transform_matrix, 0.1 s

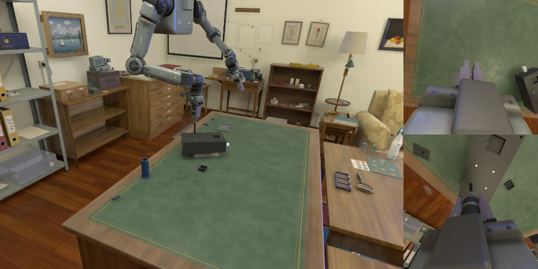R 249 -149 260, 1 3 -100, 87 -50 0, 37. L 409 329 344, 50 0 -87, 0 -100 0, 10. Base. Camera 828 -1477 750, -34 85 -40, 92 39 5
right matrix: 0.500 0.866 0.013 0.249 0.866 -0.500 0.025 -0.149 0.028 -0.002 -1.000 0.260; gripper: 0.037
left matrix: 0.866 -0.001 0.501 0.409 0.001 -1.000 -0.004 0.329 0.501 0.004 -0.866 0.344; gripper: 0.010
base: 0.000 0.000 0.000

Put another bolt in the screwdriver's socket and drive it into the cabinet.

right matrix: 0.500 0.866 0.013 0.249 0.866 -0.500 0.027 -0.148 0.030 -0.003 -1.000 0.261; gripper: 0.027
